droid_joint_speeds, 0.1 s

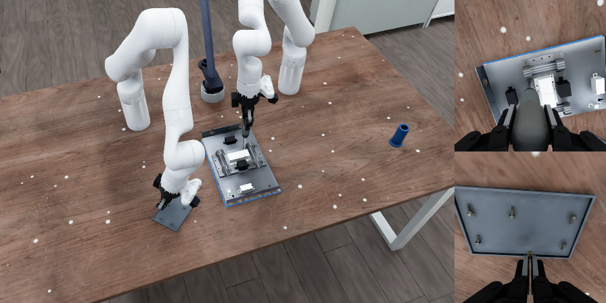R joints 22 45 19 97 -2 53 41, 480 -310 49, -21 -22 -95, 73 -69 0, 2. L joints 87 32 58 104 -31 61 -94, 340 16 178, 1 0 -100, 97 -24 1, 34. Camera 1131 -337 1096, -58 21 -78, 32 95 1

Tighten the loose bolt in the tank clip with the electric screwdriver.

[0.00, 0.00, 0.00, 0.00, 0.00, 0.00, 0.00, 1.00, 0.00, 0.00, 0.00, 0.00, 0.00, 0.00, 0.00, 1.00]
